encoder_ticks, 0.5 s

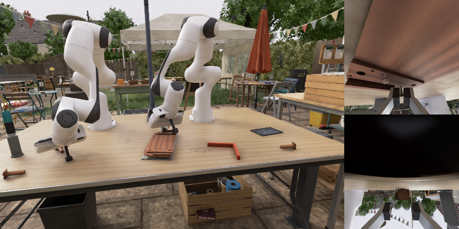R joints 21 33 -22 129 -19 62 -23, 434 -460 33, -62 -45 -64, 58 -81 0, 32. L joints 12 21 30 146 33 26 -145, 333 45 46, -35 -24 -90, 42 -90 7, 6. Camera 1301 -38 380, -96 13 -25, 14 99 -3
2283,2428,1794,3519,1835,2755,1782,32,2186,2292,2392,3705,2421,2348,395,6

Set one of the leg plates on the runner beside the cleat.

2278,2453,1800,3513,1837,2735,1784,32,2186,2292,2392,3705,2422,2348,394,0
